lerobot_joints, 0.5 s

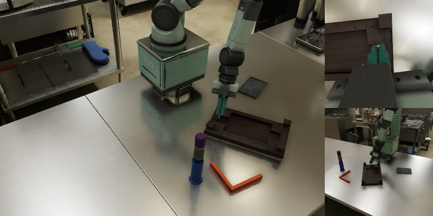R joints -40 49 -23 138 37 -12 43, 340 -6 78, 25 -34 -91, -81 -59 0, 6. Camera 972 -708 882, -63 42 -65, 56 83 0
{"j1.pos": -40.0, "j2.pos": 49.2, "j3.pos": -22.5, "j4.pos": 138.2, "j5.pos": 37.0, "j6.pos": -12.2, "j7.pos": 42.9, "grip.pos": 6}

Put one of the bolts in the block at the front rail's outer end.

{"j1.pos": -43.3, "j2.pos": 53.8, "j3.pos": -24.8, "j4.pos": 138.3, "j5.pos": 42.4, "j6.pos": -15.3, "j7.pos": 46.0, "grip.pos": 0}
